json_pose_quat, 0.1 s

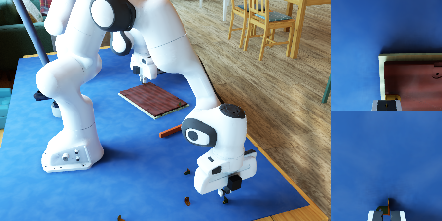R 451 -741 37, 0 0 -100, 99 15 0, 9. L 413 147 39, -5 -4 -100, 33 -94 2, 0. Camera 60 -1442 758, 25 84 -49, 96 -29 -2
{"right": {"position": [0.451, -0.741, 0.037], "rotation": [0.001, -0.652, -0.758, 0.000], "gripper": 0.009}, "left": {"position": [0.413, 0.147, 0.039], "rotation": [0.014, 0.986, 0.166, -0.029], "gripper": 0.000}}

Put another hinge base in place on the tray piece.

{"right": {"position": [0.453, -0.739, 0.033]}, "left": {"position": [0.412, 0.146, 0.035], "rotation": [0.011, 0.986, 0.166, -0.025]}}
